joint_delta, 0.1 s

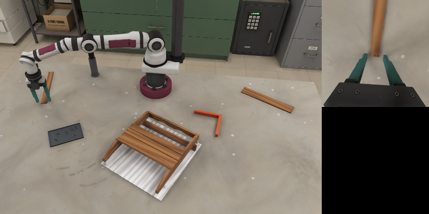R joints 71 79 27 -26 88 -112, 185 -547 25, 0 0 -100, -26 96 0, 48. Camera 1177 185 997, -72 -10 -69, -13 99 0

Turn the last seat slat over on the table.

R500501499500499501500
